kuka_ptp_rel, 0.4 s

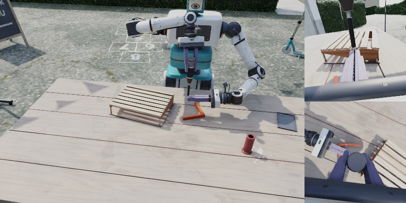R joints 103 17 -77 106 -93 97 -107, 438 2 285, 33 9 -94, 27 -96 0, 36. L joints 25 36 -42 90 -52 58 -89, 435 11 99, 0 -99 -11, -100 0 0, 2. Torso joints 317. Base. Camera 1634 -20 875, -82 -13 -56, -15 99 0

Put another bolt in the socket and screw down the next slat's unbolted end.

R: PTP_REL {A1 -0.63, A2 0.37, A3 -0.46, A4 0.94, A5 -0.61, A6 -0.46, A7 0.47}
R: GRIP(20.3)
L: GRIP(0.1)
